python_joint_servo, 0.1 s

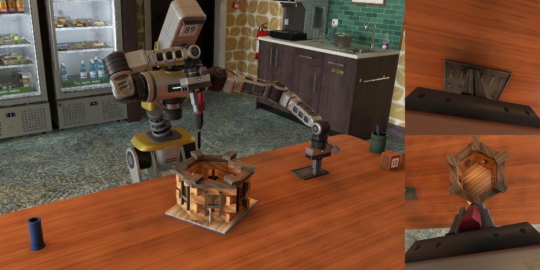R joints 122 26 -85 118 -72 91 -95, 340 -40 361, 29 4 -96, 14 -99 0, 30. L joints 60 65 -78 66 85 -70 -3, 447 505 15, 0 0 -100, -5 -100 0, 2. Torso joints 395. Base. Camera 1688 -857 827, -80 49 -34, 52 85 1
right.servo_j([2.133, 0.459, -1.490, 2.059, -1.264, 1.589, -1.656])
right.gripper.move(0.030)
left.servo_j([1.048, 1.138, -1.369, 1.144, 1.487, -1.226, -0.054])
left.gripper.move(0.002)
torso.move(0.395)
base.move(0.000, 0.000, 0.000)

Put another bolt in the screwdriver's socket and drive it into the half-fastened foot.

right.servo_j([2.121, 0.458, -1.498, 2.071, -1.277, 1.581, -1.647])
right.gripper.move(0.000)
left.servo_j([1.045, 1.137, -1.370, 1.142, 1.487, -1.222, -0.055])
left.gripper.move(0.000)
